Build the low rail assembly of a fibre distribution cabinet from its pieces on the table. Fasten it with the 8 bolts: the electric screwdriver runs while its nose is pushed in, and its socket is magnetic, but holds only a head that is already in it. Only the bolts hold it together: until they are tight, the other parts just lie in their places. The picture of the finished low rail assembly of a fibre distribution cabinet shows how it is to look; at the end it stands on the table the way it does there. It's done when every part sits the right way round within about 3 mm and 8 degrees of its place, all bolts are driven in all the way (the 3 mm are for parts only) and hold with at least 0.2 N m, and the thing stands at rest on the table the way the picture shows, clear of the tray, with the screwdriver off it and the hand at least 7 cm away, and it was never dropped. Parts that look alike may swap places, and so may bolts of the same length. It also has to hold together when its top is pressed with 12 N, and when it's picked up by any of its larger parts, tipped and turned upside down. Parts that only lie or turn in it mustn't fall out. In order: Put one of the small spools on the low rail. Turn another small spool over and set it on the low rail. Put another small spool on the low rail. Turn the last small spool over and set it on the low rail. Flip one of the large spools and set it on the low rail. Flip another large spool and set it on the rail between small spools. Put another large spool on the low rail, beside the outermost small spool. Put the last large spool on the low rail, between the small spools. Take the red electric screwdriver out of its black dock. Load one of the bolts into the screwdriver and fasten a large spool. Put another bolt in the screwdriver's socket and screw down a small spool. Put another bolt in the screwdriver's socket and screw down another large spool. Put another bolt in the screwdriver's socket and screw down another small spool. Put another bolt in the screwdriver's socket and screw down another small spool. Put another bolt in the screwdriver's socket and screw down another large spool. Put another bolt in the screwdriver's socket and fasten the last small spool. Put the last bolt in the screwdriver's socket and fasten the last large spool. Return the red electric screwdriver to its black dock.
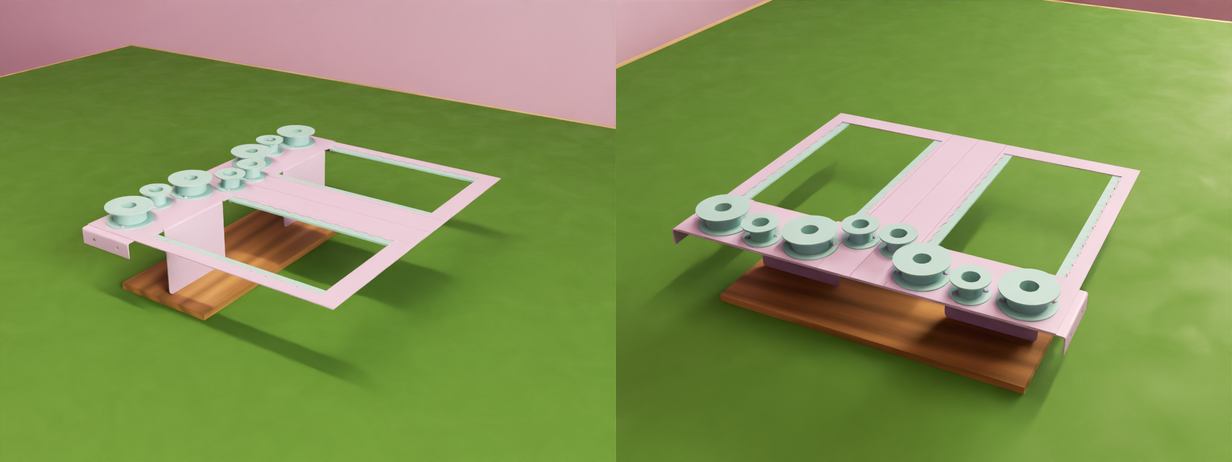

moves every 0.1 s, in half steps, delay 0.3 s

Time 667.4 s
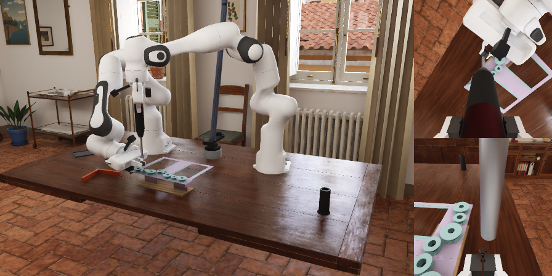C515 R436630631586522454453500412002e397528731 L435573631500600500484500599037e546513677

L500498500
hold
hold
hold
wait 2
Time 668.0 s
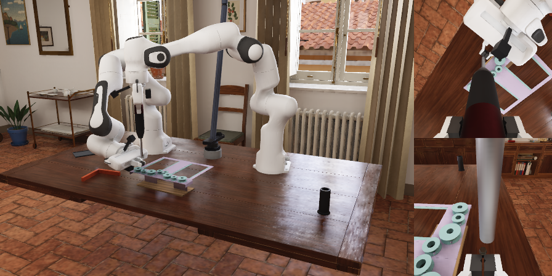C515 R436630630586522454453500412002e397528731 L435573631500600500484500599037e546513677

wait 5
R500500500 L500498500
L503504501
L506510501
L506514501
L506514501
L503510501
L502506499
L500502500
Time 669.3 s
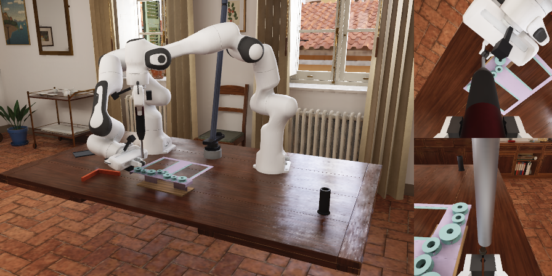C515 R436630630586522454453500412002e397528731 L436576631500600500484500599037e546513677

hold
hold
hold
hold
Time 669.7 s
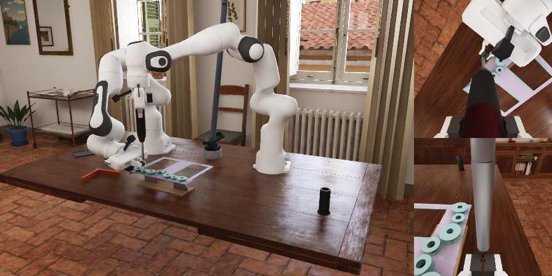C515 R436630630586522454453500412002e397528731 L436577631500600500484500599037e546513677

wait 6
L500500500
L500502500
L500504500
L500506500
L500504500500512500500
L500500500500528500500
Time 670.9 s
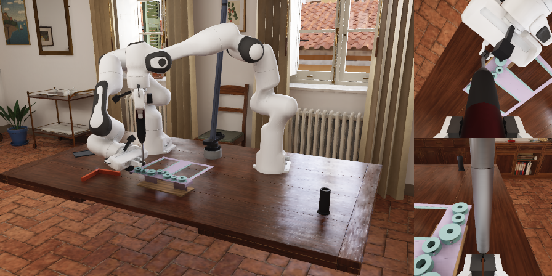C515 R436630630586522454453500412002e397528731 L436578631500600500484500599037e546513677

L500498500500538500500
L500498500500540500500
L500498500500538500500
L500496500500538500500
